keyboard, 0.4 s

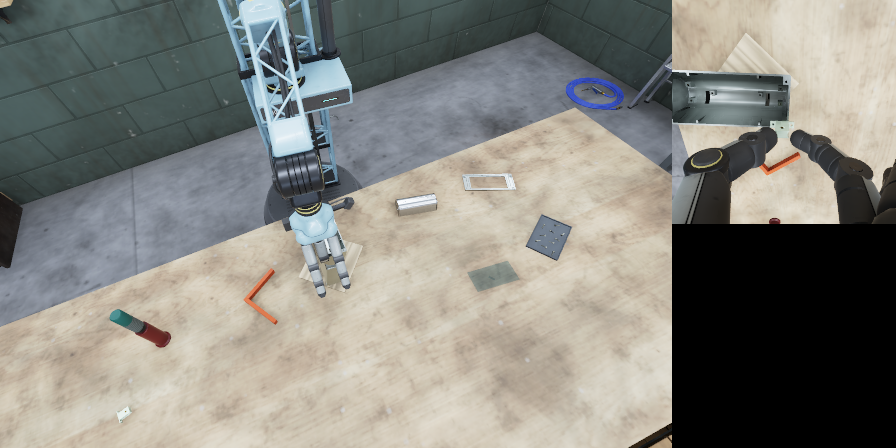R -114 726 429, 0 100 0, 31 0 -95, 14, tips 0 -20 176, 30 124 157, 0 17 178, -30 124 157. Base. Camera 970, -8 82 56, 100 10 0

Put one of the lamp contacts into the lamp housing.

> f1 x3 thumb 0 2 0 middle 0 -2 0
